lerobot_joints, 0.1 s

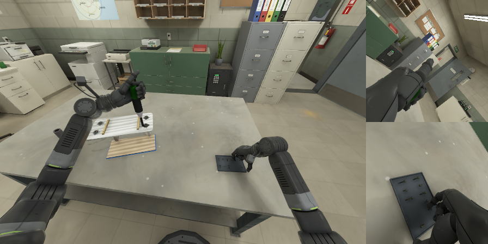R joints 28 27 -15 95 42 -89 -19, 484 -245 786, -16 -13 -98, 77 60 -21, 47, tips 15 4 123, 15 89 124, 6 43 74, -10 41 66, -22 39 60. L joints 36 44 -7 99 109 -44 41, 537 214 1159, 5 -100 4, -99 -5 -11, 0, tips 66 -95 79, 22 -44 80, 5 -41 79, -11 -38 77, -29 -46 78. Torso joints 280. Base. Head 7 38. Camera 102 11 1379, 75 10 -65, 13 -99 -1
{"right_j1.pos": 28.0, "right_j2.pos": 26.6, "right_j3.pos": -14.5, "right_j4.pos": 95.2, "right_j5.pos": 41.5, "right_j6.pos": -89.1, "right_j7.pos": -19.5, "right_grip.pos": 49, "right_thumb_x.pos": 15.4, "right_thumb_y.pos": 4.2, "right_thumb_z.pos": 123.4, "right_index_x.pos": 14.8, "right_index_y.pos": 89.0, "right_index_z.pos": 123.7, "right_middle_x.pos": 6.2, "right_middle_y.pos": 43.3, "right_middle_z.pos": 74.2, "right_ring_x.pos": -9.6, "right_ring_y.pos": 40.6, "right_ring_z.pos": 66.1, "right_little_x.pos": -21.6, "right_little_y.pos": 39.1, "right_little_z.pos": 59.6, "left_j1.pos": 35.5, "left_j2.pos": 43.7, "left_j3.pos": -7.0, "left_j4.pos": 99.0, "left_j5.pos": 109.3, "left_j6.pos": -44.0, "left_j7.pos": 41.0, "left_grip.pos": 0, "left_thumb_x.pos": 65.8, "left_thumb_y.pos": -94.9, "left_thumb_z.pos": 79.4, "left_index_x.pos": 21.7, "left_index_y.pos": -43.9, "left_index_z.pos": 80.1, "left_middle_x.pos": 5.0, "left_middle_y.pos": -41.5, "left_middle_z.pos": 79.1, "left_ring_x.pos": -11.1, "left_ring_y.pos": -38.3, "left_ring_z.pos": 77.4, "left_little_x.pos": -28.6, "left_little_y.pos": -46.3, "left_little_z.pos": 77.8, "t1.pos": 279.7, "forward.pos": 0.0, "left.pos": 0.0, "turn_left.pos": 0.0, "pan.pos": 7.4, "tilt.pos": 37.7}

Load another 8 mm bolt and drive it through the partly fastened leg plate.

{"right_j1.pos": 28.3, "right_j2.pos": 27.1, "right_j3.pos": -14.2, "right_j4.pos": 94.6, "right_j5.pos": 42.0, "right_j6.pos": -88.9, "right_j7.pos": -20.2, "right_grip.pos": 49, "right_thumb_x.pos": 15.4, "right_thumb_y.pos": 4.1, "right_thumb_z.pos": 123.4, "right_index_x.pos": 14.8, "right_index_y.pos": 88.5, "right_index_z.pos": 123.3, "right_middle_x.pos": 6.2, "right_middle_y.pos": 43.6, "right_middle_z.pos": 74.0, "right_ring_x.pos": -9.6, "right_ring_y.pos": 40.7, "right_ring_z.pos": 66.2, "right_little_x.pos": -21.4, "right_little_y.pos": 39.5, "right_little_z.pos": 58.8, "left_j1.pos": 34.8, "left_j2.pos": 43.1, "left_j3.pos": -6.7, "left_j4.pos": 98.8, "left_j5.pos": 109.7, "left_j6.pos": -43.9, "left_j7.pos": 40.7, "left_grip.pos": 1, "left_thumb_x.pos": 64.0, "left_thumb_y.pos": -95.7, "left_thumb_z.pos": 79.8, "left_index_x.pos": 21.5, "left_index_y.pos": -44.8, "left_index_z.pos": 75.8, "left_middle_x.pos": 5.6, "left_middle_y.pos": -42.6, "left_middle_z.pos": 74.1, "left_ring_x.pos": -11.2, "left_ring_y.pos": -38.7, "left_ring_z.pos": 72.7, "left_little_x.pos": -28.7, "left_little_y.pos": -45.9, "left_little_z.pos": 76.3, "t1.pos": 279.5, "forward.pos": 0.0, "left.pos": 0.0, "turn_left.pos": 0.0, "pan.pos": 7.4, "tilt.pos": 37.7}
